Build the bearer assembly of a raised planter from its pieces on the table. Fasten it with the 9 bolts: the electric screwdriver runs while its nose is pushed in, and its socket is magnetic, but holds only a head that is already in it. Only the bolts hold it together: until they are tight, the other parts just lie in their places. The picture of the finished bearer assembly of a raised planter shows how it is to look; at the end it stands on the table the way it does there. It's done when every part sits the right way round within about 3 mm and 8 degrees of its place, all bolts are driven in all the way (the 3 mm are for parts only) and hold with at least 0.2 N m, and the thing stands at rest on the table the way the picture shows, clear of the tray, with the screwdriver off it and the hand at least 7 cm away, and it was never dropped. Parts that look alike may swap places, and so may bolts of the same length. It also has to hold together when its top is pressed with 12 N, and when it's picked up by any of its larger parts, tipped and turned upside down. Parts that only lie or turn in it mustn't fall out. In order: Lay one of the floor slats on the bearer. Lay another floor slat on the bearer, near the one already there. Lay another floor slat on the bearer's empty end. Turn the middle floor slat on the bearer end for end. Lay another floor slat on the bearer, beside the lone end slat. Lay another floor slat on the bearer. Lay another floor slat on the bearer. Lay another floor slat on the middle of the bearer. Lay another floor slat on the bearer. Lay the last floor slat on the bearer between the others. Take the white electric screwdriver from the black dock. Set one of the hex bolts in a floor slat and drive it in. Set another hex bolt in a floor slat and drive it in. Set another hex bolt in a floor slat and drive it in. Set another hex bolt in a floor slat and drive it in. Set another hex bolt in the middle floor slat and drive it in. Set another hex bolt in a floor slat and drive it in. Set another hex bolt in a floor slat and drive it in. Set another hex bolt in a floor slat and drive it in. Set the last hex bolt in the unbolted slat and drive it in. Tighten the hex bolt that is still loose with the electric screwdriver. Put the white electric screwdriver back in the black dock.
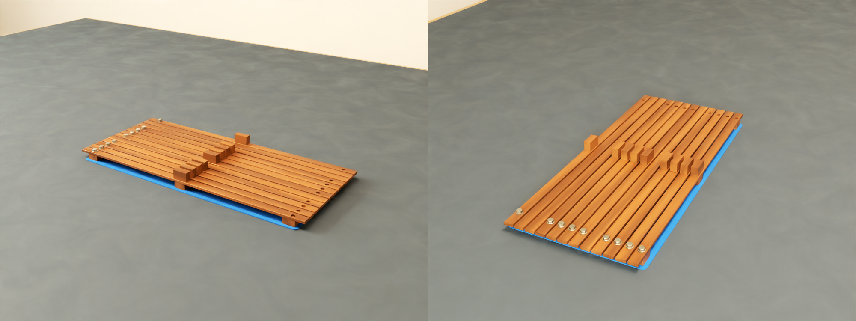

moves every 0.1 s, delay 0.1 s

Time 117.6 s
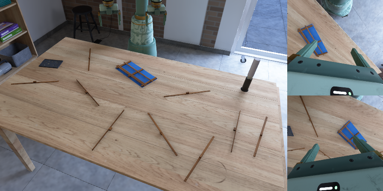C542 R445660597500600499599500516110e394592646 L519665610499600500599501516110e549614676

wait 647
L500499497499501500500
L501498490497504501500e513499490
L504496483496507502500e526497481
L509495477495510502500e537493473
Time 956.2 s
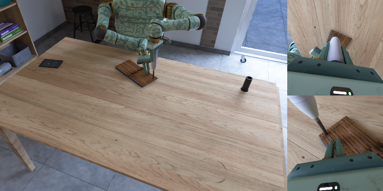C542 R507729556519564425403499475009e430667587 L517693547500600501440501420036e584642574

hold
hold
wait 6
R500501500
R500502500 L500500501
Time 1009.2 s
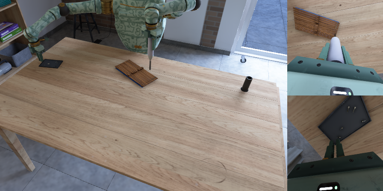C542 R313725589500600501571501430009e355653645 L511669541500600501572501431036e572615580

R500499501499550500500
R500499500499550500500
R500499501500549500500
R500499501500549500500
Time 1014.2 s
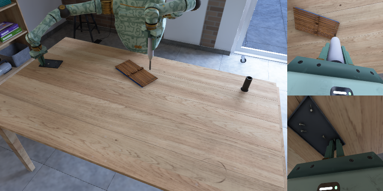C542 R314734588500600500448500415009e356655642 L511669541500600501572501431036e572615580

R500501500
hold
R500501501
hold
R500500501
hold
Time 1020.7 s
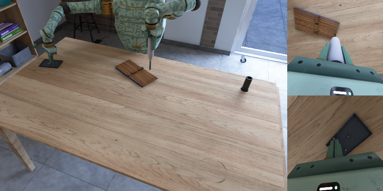C542 R339726582488598485425501567002e353656661 L511669541500600501572501431036e572615579

R551500487492491506500
R552499487492491506500
R552498487491491506500
R552498487491491505500e501500487
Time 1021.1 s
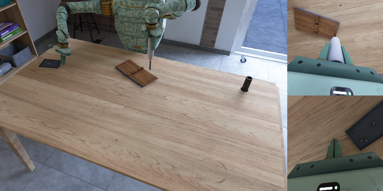C542 R363726575480593470416500555002e353657659 L511669541500600501572501431036e572615579

R552498487491491505500
R552498486491492505500
R551499486491492505500
R551498486490491504500
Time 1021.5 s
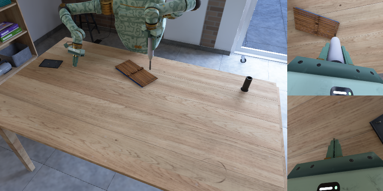C542 R383725570478588457411500546002e354659650 L511669541500600501572501431036e572615579

R552498487490491504500
R552498487490491504500
R552498486490491504500e515511461
R552497486490491503500
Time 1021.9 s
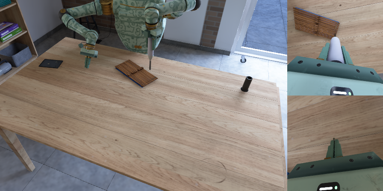C542 R405725564480579442406501533002e359664635 L511669541500600501572501431036e572615580

R553496487490491503500
R553497487490491503500
R553497487489491502500
R553496487489491502500
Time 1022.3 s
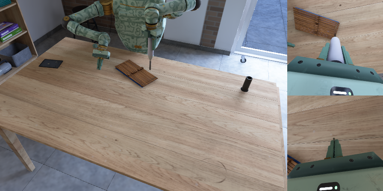C542 R428724559485569429402501521002e370671618 L511669541500600501572501431036e572615580

R554497487489492502500e534516467
R554497487489491501500
R554497487490491501500
R553497488490491501500
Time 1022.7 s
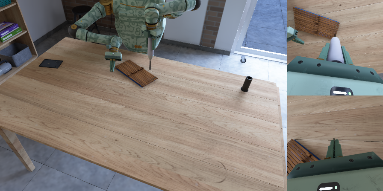C542 R451722553494556418400501508002e386679606 L511669541500600501572501431036e572615580

R553497489489491500500
R553498489489491500500e538509481
R554497488489491499500
R554496488490491499500
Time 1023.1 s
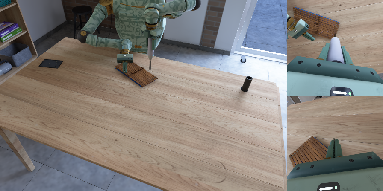C542 R474721548504543410400501496002e403683598 L511669541500600501572501431036e572615580

R554497489490491499500
R553497490489491499500e540500488
R550497490490491499500
R544497491492492500500
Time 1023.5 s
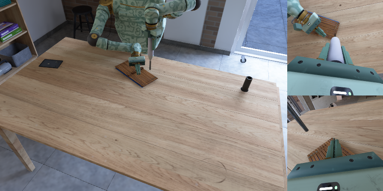C542 R500720543518527405402501482002e421685593 L511669541500600501572501431036e572615580

R532498494494494500500
R521499496496496500500
R510499498498498500500
R502499499499499500500
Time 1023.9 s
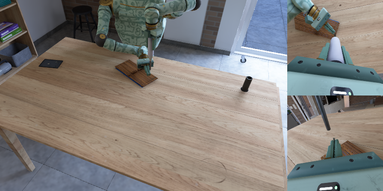C542 R511720541524520405403500476002e429685592 L511669541500600501572501431036e572615580

hold
hold
hold
hold
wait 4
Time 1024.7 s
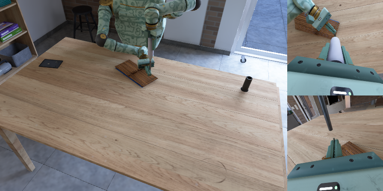C542 R510720541524520405403500475002e428684592 L511669541500600501572501431036e572615580

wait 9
L500501501
L500506501
L499510501
L499510501
L500508501
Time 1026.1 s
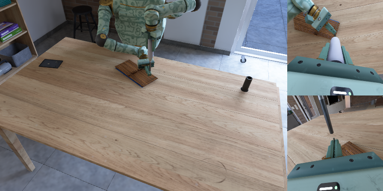C542 R510720541524520405403500475002e428684592 L510672541500600501572501431036e572617578

L500506501
L500504501
R500499501 L500502501
L500500501500505500500
